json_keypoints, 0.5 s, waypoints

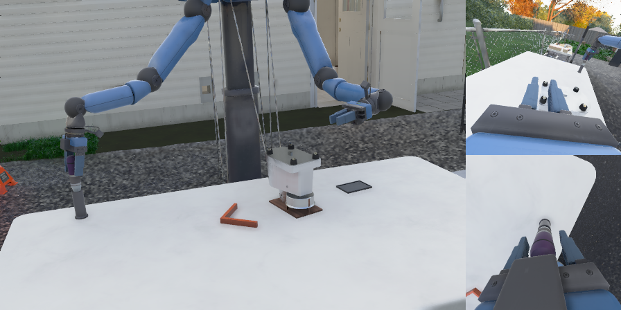R 388 -768 942, 10 -18 -98, -87 -50 0, 64. L 648 123 1077, 29 -95 -15, -96 -29 0, 23. Base. Camera 2085 -599 1480, -92 23 -31, 26 96 -6
{"right": {"points": [375.8, -746.5, 1059.4, 424.7, -746.8, 942.0, 351.8, -788.4, 941.8]}, "left": {"points": [613.8, 236.5, 1094.8, 628.0, 116.7, 1077.1, 668.8, 129.1, 1077.2]}, "base": [0.0, 0.0, 0.000]}

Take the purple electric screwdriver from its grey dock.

{"right": {"points": [378.0, -748.7, 1046.5, 427.0, -749.3, 929.2, 354.1, -791.0, 929.0]}, "left": {"points": [613.7, 236.7, 1094.8, 627.9, 117.0, 1077.2, 668.7, 129.4, 1077.2]}, "base": [0.1, 0.0, 0.000]}
